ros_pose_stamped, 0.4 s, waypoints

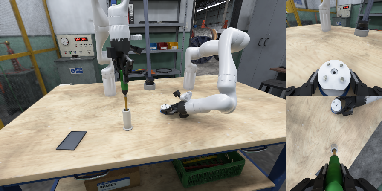R 519 -217 265, 0 0 -100, 86 50 0, 30. L 405 26 19, -74 -53 -42, -58 81 0, 66. Camera 1072 -216 415, -91 13 -40, 16 99 -2
right_pose: {position: {x: 0.5188, y: -0.2170, z: 0.2646}, orientation: {x: 0.498, y: 0.867, z: -0.001, w: 0.000}}
right_gripper: {position: 0.0295}
left_pose: {position: {x: 0.4053, y: 0.0258, z: 0.0191}, orientation: {x: 0.259, y: -0.803, z: 0.164, w: 0.512}}
left_gripper: {position: 0.0657}

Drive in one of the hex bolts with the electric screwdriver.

right_pose: {position: {x: 0.4871, y: -0.1783, z: 0.2913}, orientation: {x: 0.404, y: 0.915, z: -0.003, w: 0.003}}
right_gripper: {position: 0.0000}
left_pose: {position: {x: 0.4053, y: 0.0254, z: 0.0190}, orientation: {x: 0.260, y: -0.803, z: 0.165, w: 0.511}}
left_gripper: {position: 0.0650}
